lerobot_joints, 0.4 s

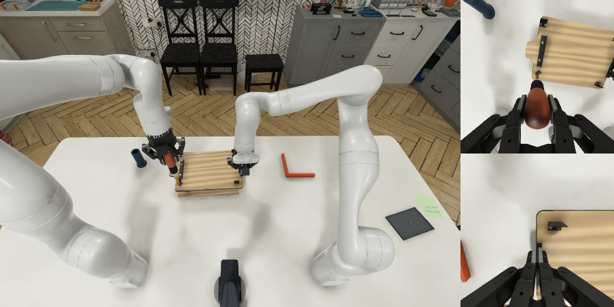R joints 173 -63 97 104 65 77 91, 413 -54 870, -1 1 -100, -6 100 1, 1. L joints 20 5 -3 110 0 65 -35, 354 202 1024, 0 -1 -100, 22 -98 1, 34. Camera -84 -1 1581, 63 -1 -77, -1 -100 0
{"right_j1.pos": 172.8, "right_j2.pos": -63.1, "right_j3.pos": 97.4, "right_j4.pos": 104.3, "right_j5.pos": 64.7, "right_j6.pos": 76.5, "right_j7.pos": 90.8, "right_grip.pos": 1, "left_j1.pos": 19.7, "left_j2.pos": 4.7, "left_j3.pos": -3.4, "left_j4.pos": 110.4, "left_j5.pos": -0.2, "left_j6.pos": 64.6, "left_j7.pos": -35.5, "left_grip.pos": 40}

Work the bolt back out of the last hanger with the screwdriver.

{"right_j1.pos": 172.4, "right_j2.pos": -62.9, "right_j3.pos": 97.7, "right_j4.pos": 105.0, "right_j5.pos": 65.1, "right_j6.pos": 76.5, "right_j7.pos": 90.4, "right_grip.pos": 0, "left_j1.pos": 19.5, "left_j2.pos": 4.2, "left_j3.pos": -3.2, "left_j4.pos": 109.9, "left_j5.pos": 0.3, "left_j6.pos": 65.7, "left_j7.pos": -35.4, "left_grip.pos": 0}
